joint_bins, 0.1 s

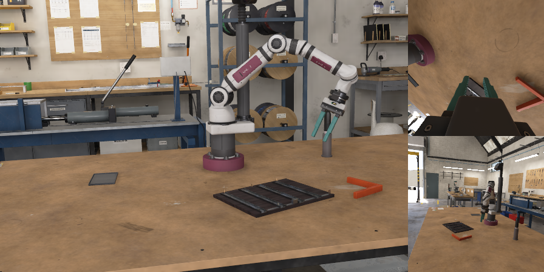R joints -60 43 78 -41 99 -107, 235 313 149, -3 -42 -90, 63 69 -35, 34. Camera 1698 -378 447, -97 17 -18, 18 98 -3

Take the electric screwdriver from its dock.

125 124 130 138 125 124 109
